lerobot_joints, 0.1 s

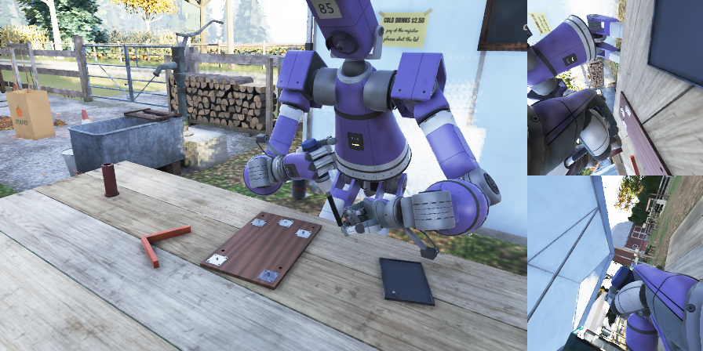R joints 61 4 -29 90 118 -50 25, 475 134 287, -55 73 41, 82 58 7, 0, tips 35 64 102, 20 38 68, 6 37 68, -9 33 62. L joints 61 38 -18 86 110 -99 -155, 483 147 89, 38 -80 -46, 92 38 9, 0, tips 18 -41 105, 19 -54 107, 6 -44 64, -10 -42 56. Torso joints 353. Base. Camera 1186 430 498, -77 -54 -35, -58 82 0
{"right_j1.pos": 61.5, "right_j2.pos": 4.2, "right_j3.pos": -29.3, "right_j4.pos": 89.9, "right_j5.pos": 118.0, "right_j6.pos": -50.2, "right_j7.pos": 25.2, "right_grip.pos": 0, "right_thumb_x.pos": 34.5, "right_thumb_y.pos": 64.2, "right_thumb_z.pos": 102.3, "right_index_x.pos": 19.9, "right_index_y.pos": 37.6, "right_index_z.pos": 68.2, "right_middle_x.pos": 5.6, "right_middle_y.pos": 36.7, "right_middle_z.pos": 68.0, "right_ring_x.pos": -9.2, "right_ring_y.pos": 33.2, "right_ring_z.pos": 62.0, "left_j1.pos": 60.8, "left_j2.pos": 38.1, "left_j3.pos": -18.2, "left_j4.pos": 86.5, "left_j5.pos": 109.9, "left_j6.pos": -99.3, "left_j7.pos": -155.2, "left_grip.pos": 0, "left_thumb_x.pos": 17.7, "left_thumb_y.pos": -40.9, "left_thumb_z.pos": 105.3, "left_index_x.pos": 19.0, "left_index_y.pos": -53.7, "left_index_z.pos": 107.1, "left_middle_x.pos": 6.2, "left_middle_y.pos": -44.2, "left_middle_z.pos": 63.8, "left_ring_x.pos": -10.1, "left_ring_y.pos": -42.4, "left_ring_z.pos": 56.4, "t1.pos": 353.1, "forward.pos": 0.0, "left.pos": 0.0, "turn_left.pos": 0.0}

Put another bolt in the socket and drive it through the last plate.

{"right_j1.pos": 61.6, "right_j2.pos": 4.3, "right_j3.pos": -29.4, "right_j4.pos": 90.1, "right_j5.pos": 117.8, "right_j6.pos": -50.1, "right_j7.pos": 25.3, "right_grip.pos": 0, "right_thumb_x.pos": 34.4, "right_thumb_y.pos": 65.4, "right_thumb_z.pos": 102.0, "right_index_x.pos": 21.0, "right_index_y.pos": 44.7, "right_index_z.pos": 56.4, "right_middle_x.pos": 5.7, "right_middle_y.pos": 44.5, "right_middle_z.pos": 58.8, "right_ring_x.pos": -10.0, "right_ring_y.pos": 44.3, "right_ring_z.pos": 53.2, "left_j1.pos": 60.7, "left_j2.pos": 38.1, "left_j3.pos": -18.1, "left_j4.pos": 87.2, "left_j5.pos": 110.0, "left_j6.pos": -99.1, "left_j7.pos": -154.7, "left_grip.pos": 0, "left_thumb_x.pos": 18.0, "left_thumb_y.pos": -43.7, "left_thumb_z.pos": 103.8, "left_index_x.pos": 19.2, "left_index_y.pos": -51.2, "left_index_z.pos": 105.8, "left_middle_x.pos": 6.1, "left_middle_y.pos": -44.3, "left_middle_z.pos": 63.9, "left_ring_x.pos": -10.0, "left_ring_y.pos": -42.2, "left_ring_z.pos": 56.8, "t1.pos": 353.2, "forward.pos": 0.0, "left.pos": 0.0, "turn_left.pos": 0.0}
